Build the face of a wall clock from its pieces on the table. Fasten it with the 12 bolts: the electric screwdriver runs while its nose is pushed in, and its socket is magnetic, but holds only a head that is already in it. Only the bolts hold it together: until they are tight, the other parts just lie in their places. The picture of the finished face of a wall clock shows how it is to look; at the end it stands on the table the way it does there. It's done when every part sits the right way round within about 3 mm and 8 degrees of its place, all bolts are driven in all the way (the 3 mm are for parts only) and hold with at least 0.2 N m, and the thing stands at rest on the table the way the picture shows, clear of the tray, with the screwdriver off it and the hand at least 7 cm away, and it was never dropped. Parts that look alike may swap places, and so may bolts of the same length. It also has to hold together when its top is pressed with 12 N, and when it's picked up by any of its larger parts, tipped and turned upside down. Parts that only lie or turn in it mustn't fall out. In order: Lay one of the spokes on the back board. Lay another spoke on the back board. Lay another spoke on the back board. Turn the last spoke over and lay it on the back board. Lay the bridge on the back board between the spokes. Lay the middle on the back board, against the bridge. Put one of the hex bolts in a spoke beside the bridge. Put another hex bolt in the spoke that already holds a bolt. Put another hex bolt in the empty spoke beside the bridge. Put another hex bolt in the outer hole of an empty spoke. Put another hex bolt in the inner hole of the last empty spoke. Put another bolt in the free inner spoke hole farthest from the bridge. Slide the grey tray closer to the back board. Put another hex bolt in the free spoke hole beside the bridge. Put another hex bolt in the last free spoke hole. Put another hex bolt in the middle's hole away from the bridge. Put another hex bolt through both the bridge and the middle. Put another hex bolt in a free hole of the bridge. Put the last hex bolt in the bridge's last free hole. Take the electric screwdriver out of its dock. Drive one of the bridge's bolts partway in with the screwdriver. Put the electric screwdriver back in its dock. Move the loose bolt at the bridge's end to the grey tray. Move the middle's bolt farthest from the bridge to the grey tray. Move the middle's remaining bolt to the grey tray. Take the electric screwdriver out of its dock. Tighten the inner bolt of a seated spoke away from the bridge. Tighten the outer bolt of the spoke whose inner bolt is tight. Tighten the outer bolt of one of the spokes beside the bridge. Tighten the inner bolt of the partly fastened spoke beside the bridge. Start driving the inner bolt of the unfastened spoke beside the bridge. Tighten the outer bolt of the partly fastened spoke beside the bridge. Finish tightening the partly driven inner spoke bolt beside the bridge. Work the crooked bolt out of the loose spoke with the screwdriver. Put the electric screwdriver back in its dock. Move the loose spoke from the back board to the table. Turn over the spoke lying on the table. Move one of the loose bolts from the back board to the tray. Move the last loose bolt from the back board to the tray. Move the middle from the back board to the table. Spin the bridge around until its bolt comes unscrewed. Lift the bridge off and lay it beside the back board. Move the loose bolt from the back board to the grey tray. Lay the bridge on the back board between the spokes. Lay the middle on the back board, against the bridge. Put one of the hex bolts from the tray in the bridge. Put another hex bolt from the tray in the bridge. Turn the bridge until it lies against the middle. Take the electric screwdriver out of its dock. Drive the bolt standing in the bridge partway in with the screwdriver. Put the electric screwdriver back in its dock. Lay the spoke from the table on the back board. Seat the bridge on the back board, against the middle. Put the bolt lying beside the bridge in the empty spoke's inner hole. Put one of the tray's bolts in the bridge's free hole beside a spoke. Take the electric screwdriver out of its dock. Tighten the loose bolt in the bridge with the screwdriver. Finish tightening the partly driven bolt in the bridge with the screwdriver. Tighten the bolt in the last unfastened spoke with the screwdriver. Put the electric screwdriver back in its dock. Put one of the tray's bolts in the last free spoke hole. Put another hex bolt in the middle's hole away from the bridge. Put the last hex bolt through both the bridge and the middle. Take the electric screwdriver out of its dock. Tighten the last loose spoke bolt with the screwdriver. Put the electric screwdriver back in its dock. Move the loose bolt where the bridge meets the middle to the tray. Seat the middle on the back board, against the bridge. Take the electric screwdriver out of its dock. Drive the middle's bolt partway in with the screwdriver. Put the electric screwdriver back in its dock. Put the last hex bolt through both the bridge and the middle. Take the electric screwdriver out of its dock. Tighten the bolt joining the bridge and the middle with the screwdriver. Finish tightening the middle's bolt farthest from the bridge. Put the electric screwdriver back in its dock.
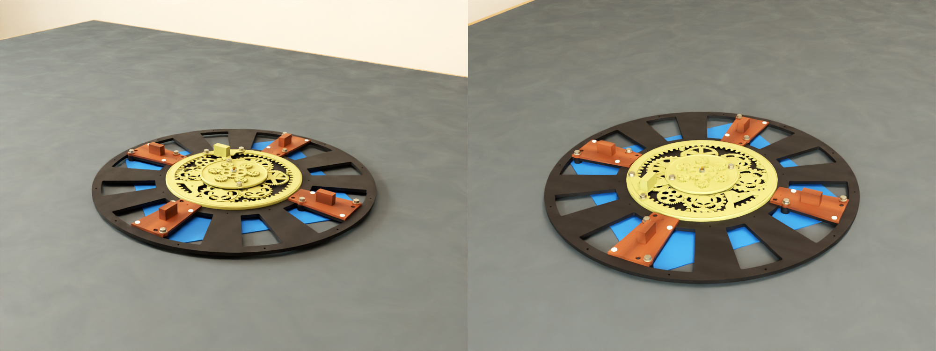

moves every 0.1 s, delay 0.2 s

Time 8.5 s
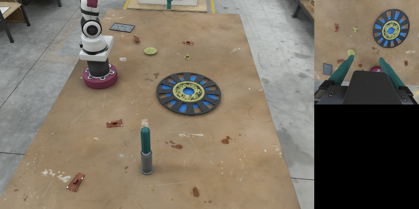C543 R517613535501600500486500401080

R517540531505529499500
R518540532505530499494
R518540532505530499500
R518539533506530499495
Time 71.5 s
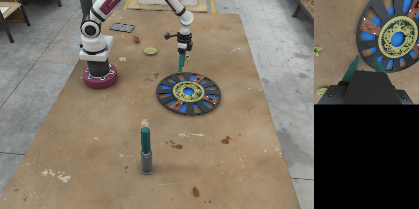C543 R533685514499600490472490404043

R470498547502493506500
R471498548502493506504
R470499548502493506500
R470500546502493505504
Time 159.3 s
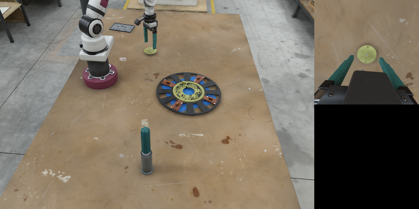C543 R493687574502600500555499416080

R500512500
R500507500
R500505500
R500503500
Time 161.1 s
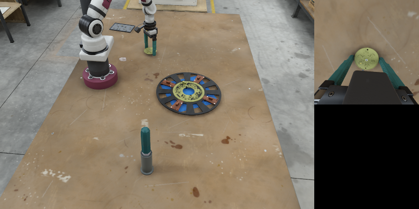C543 R493697573502600500552499415080

R500495500
R500498500500500500460
R500500500500500500460
R500500500500500500460
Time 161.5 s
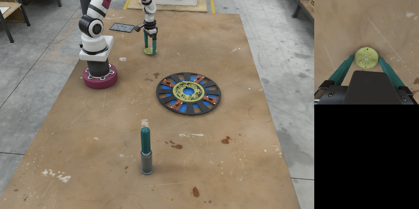C543 R493696573502600501552500415080

R500500500500500500460
R500500500500500500490
R500500500500500500490
R500500500500500500490
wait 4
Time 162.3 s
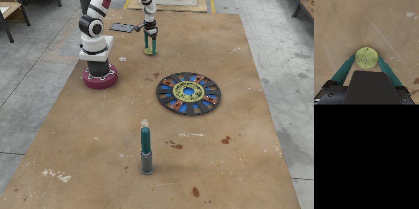C543 R493696573502600501552500415074

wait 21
R500496500
R501490501
R502483497500498500500
R505477490500496500500
R510479478499492500500
R518488464499486500500
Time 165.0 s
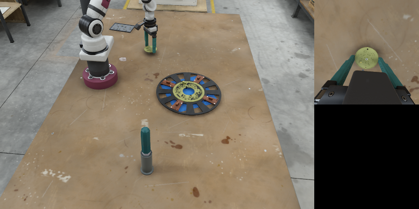C543 R493692573502600501553500415074

R523496454499482500500
R524500450499481500500
R525502448498480500500
R525502447498480499500
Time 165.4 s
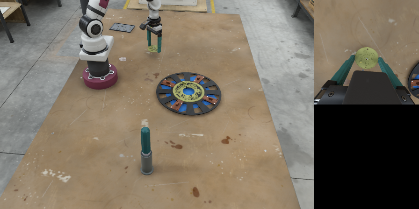C543 R500686560501600502567501426074

R526501447498480499500
R526500447498480499500
R526500448498480499500
R525501449499480499500
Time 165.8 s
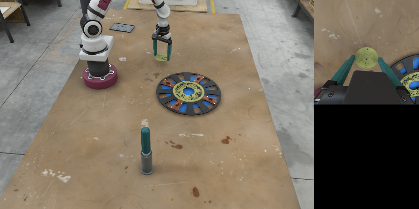C543 R511687539501600502585501448074

R525501450499480500500
R525501449498480500500
R526501449498480499500
R527502448499480499500
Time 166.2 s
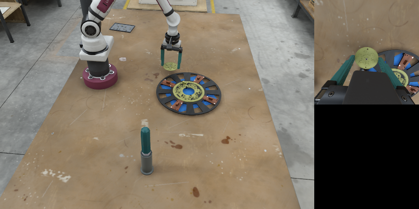C543 R522687519500600503597501475074

R527502449499480499500
R526501449498480499500
R522503454498483499500
R517508465499487499500
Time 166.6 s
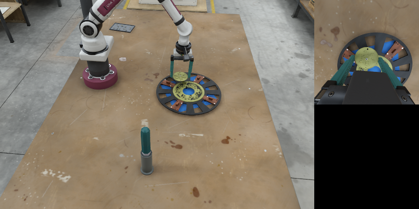C543 R532687501499600503600501500074

R511512478499491499500
R506511489
R502508497
R500505500
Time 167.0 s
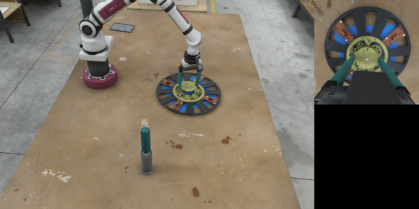C543 R540690484499600502597500523074

R500502500
hold
hold
hold
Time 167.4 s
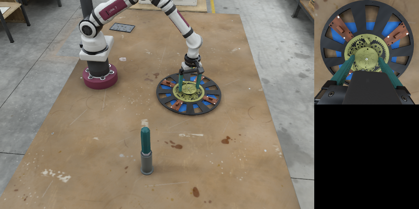C543 R541692483500600502597500524074

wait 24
R501501500
R501503501501501500500
R501504501
R500503500
R499502499499500499500
R499502498499500498500
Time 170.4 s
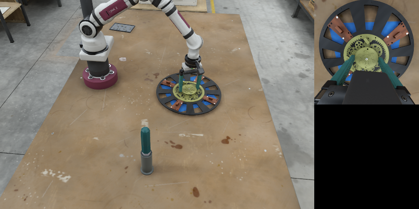C543 R541693483500600502597500523074

hold
hold
hold
hold
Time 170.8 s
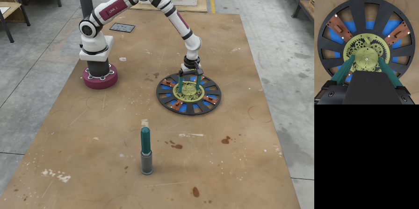C543 R541694483501600502597498523074

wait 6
R500500499
R501501499
hold
R500501499
hold
R499501500
hold
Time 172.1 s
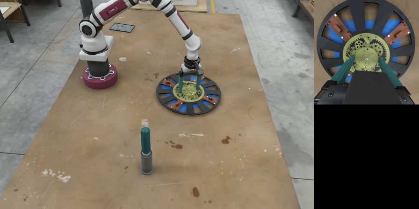C543 R541694483502600502597498523074

R499500500
hold
R500501500
R500502500
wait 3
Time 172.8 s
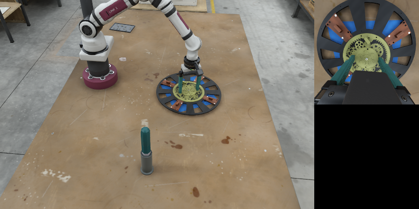C543 R541694483501600502597498523074

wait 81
R500501500500500500514
hold
hold
hold
hold
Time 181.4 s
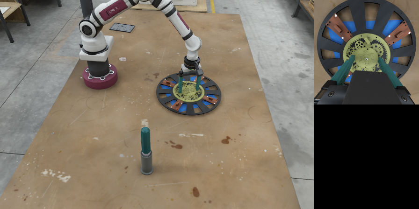C543 R541694483501600502597499523074

hold
R500500500
R500497500
R500491502
R500483505500499500500
R498480514500497500500
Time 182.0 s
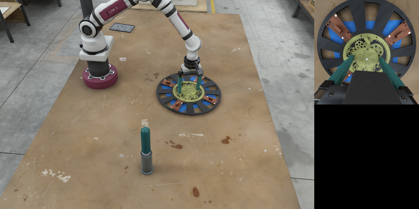C543 R541694483501600502597499523080

R496485529500495500500
R495492541500493500492
R495496549500492501500
R494497554501492501500
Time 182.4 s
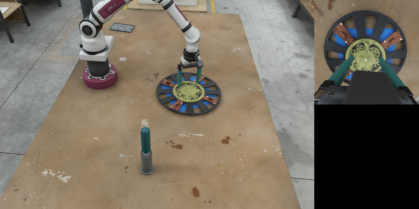C543 R540688487501600501597498526080

R491499556501491500500
R489499556501491500493
R486499555501491501500
R485499554501492501500
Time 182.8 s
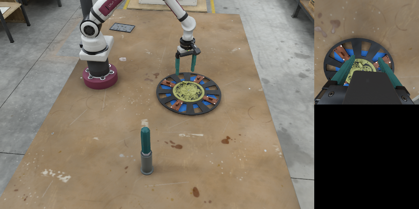C543 R538686508501600501593499537072

R484500553501492500500
R483501552502492500492
R482500553502492501500
R481499553501492501500
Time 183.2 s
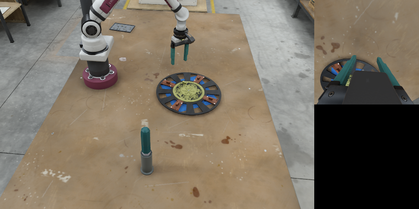C543 R531685533501600500587499549065

R478498553501491501500
R476498553501492501493
R476498551501492501500
R476499550501492501500
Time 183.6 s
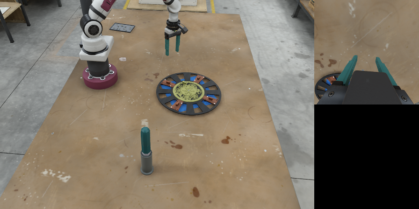C543 R523685552501600500581499558057

R474500550502492501500
R472500551502492500492
R471499550501492500500
R470499548501492501500
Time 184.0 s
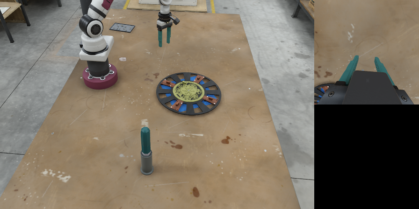C543 R513684572500600500574500567050

R469499547501492501500
R467499547501492501492
R465499546501492501500
R465499544501492501500
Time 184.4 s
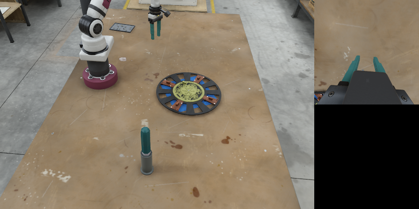C543 R500684592500600500566500575042

R464498542502493501500
R463498541502493501493
R461499540501492501500
R460499539501492501500
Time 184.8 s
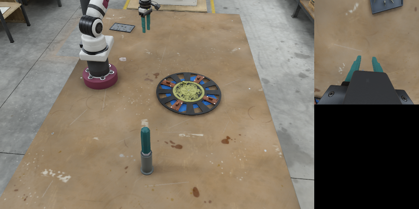C543 R484683613500600500556500583034

R458500538501492501500
R458500537501492501492
R457500537501492501500
R457500536501492501500
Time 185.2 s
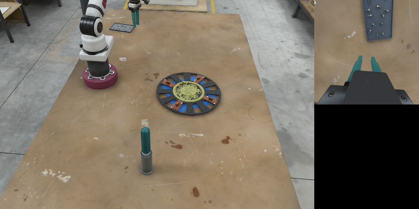C543 R467683628500600500546500589027

R458500534501492500500
R460500531501493500491
R462500528501494501500
R468500523501494501500
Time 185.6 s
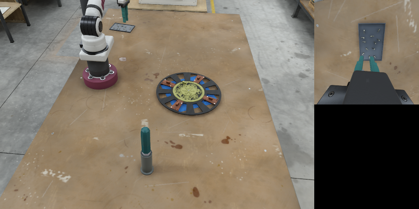C543 R449682643500600500535500594019

R477500516501496501500
R487500509501498501500
R494500504501499501500
hold
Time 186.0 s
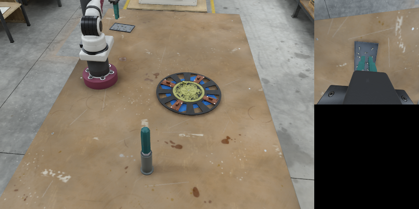C543 R436682652499600500528500596010

hold
hold
hold
hold
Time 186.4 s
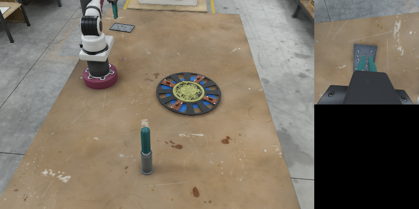C543 R434682652499600501527500596010

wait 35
R500500500500501500500
R500500500501506500500
R501501500502513500500
R501502500502522499500
R502502500503530499500
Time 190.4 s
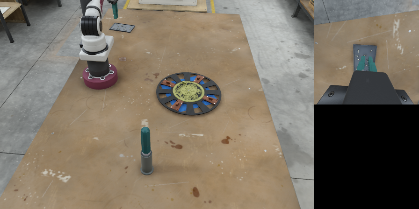C543 R434682653499600502530499595010

R502503500504535500500
R502503500505536501500
R502503500505536501500
R503502499504537502500
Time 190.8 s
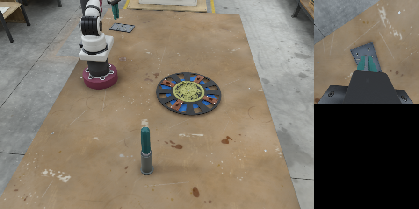C543 R435683652501600506565495576010

R503502499504537503500
R503503500505537503500
R503503500505536503500
R502504499505535503500
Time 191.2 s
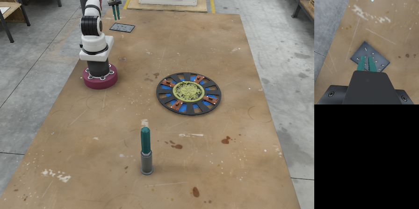C543 R437684652503599513597494525010

R502508500504529503500
R501512500503522503500
R501513500502513502500
R501510500
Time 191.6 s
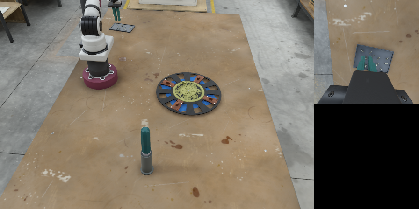C543 R438687652506598517598498480010

R500506500
R500502500500500500500
hold
hold
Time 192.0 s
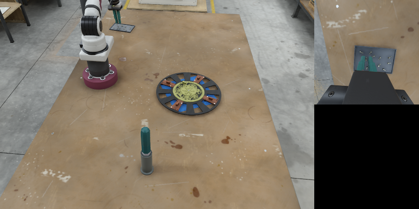C543 R438691651506598518596499472010

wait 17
R499501498
R498505493500499500500
R497508490
R497508491500499500500
R498508494
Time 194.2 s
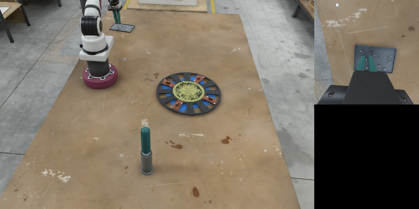C543 R438692650506598518596499472010

R499507497
R500506499
R500505499
R500504500
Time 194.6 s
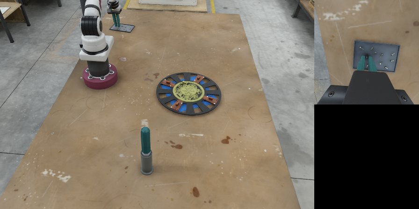C543 R437695648506598518596499473010

hold
R500501500501500500490
hold
R500501500500500500500
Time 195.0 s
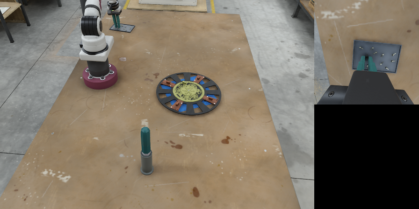C543 R437696647506598518596499473010

hold
hold
hold
hold
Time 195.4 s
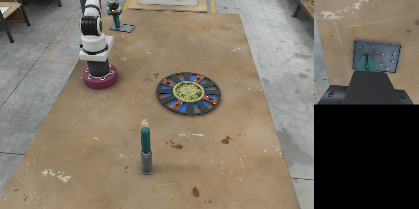C543 R437696647506598519596499473006

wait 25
R500499500
R500494500
R501488497499500499500
R505483488497500498500
R511482477494500496500
R519489463489499494500
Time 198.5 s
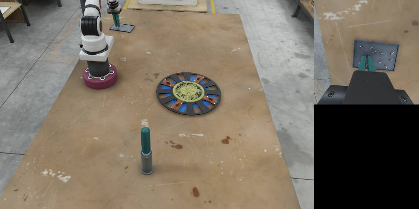C543 R437693646507598518596498473006

R524495452485499493500
R526498446484499492500
R525499445483499492500
R525499444483499493500
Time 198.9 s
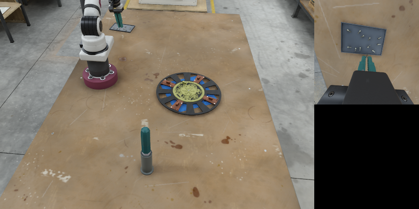C543 R446689631514599504596487476006

R525499444483499494500
R525500445482498495500
R525500445482498495500
R525498445482498496500
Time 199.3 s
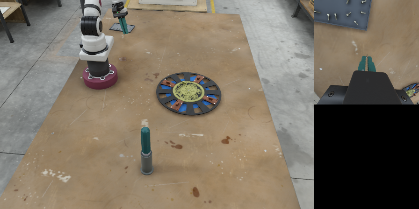C543 R456688608523596483595474482006

R525497445483498497500
R525498445482498498500
R525498445482498498500
R524498445483498499500
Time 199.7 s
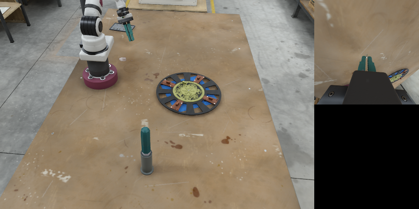C543 R467688586528588462594466492006

R524498445483498500500
R524498447483497501500
R524497447483497502500
R524496446484497502500
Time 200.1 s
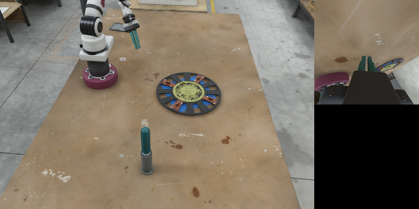C543 R477687564530577443594466503006

R525495445485497502500
R525495445485497503500
R525496446485497504500
R524497447485496505500
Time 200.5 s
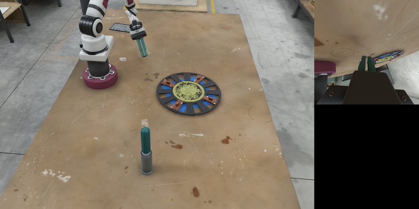C543 R488686542530565430595471513006

R524498448485496506500
R523498449486496506500
R523498449487496506500
R524498450488496506500
